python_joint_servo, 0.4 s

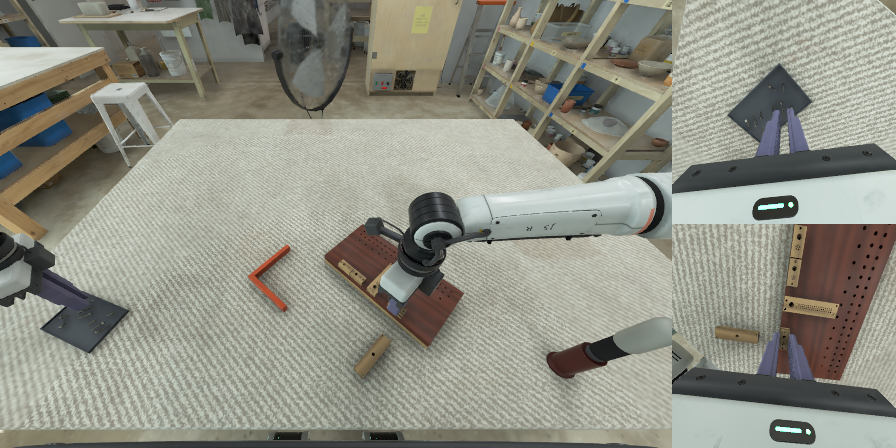R joints 89 37 -107 119 -99 75 37, 362 -132 61, -1 -1 -100, 71 -71 0, 16. L joints 64 85 -83 82 -90 72 125, 380 580 39, 0 -1 -100, 79 61 0, 13. Torso joints 346. Base. Head 0 48. Camera 149 0 553, 67 0 -74, 0 -100 0
right.servo_j([1.558, 0.652, -1.870, 2.072, -1.722, 1.313, 0.653])
right.gripper.move(0.016)
left.servo_j([1.124, 1.478, -1.442, 1.434, -1.564, 1.250, 2.173])
left.gripper.move(0.013)
torso.move(0.346)
base.move(0.000, 0.000, 0.000)
head.move(0.000, 0.837)

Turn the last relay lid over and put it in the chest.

right.servo_j([1.541, 0.648, -1.879, 2.062, -1.740, 1.301, 0.653])
right.gripper.move(0.009)
left.servo_j([1.124, 1.476, -1.442, 1.433, -1.564, 1.250, 2.173])
